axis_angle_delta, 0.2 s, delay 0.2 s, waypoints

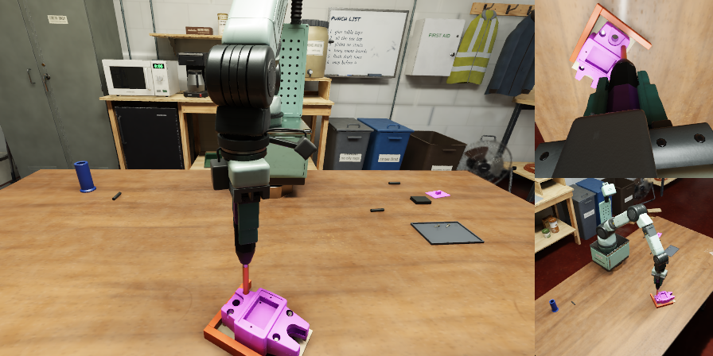R 527 -66 945, 0 0 -100, -97 -24 0, 32. Camera 877 -56 1187, -91 6 -41, 5 100 3

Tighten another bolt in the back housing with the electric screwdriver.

position: -0.1 0.0 -0.3; rotation: 0.57 0.18 0.80 0.3; gripper: 0.0
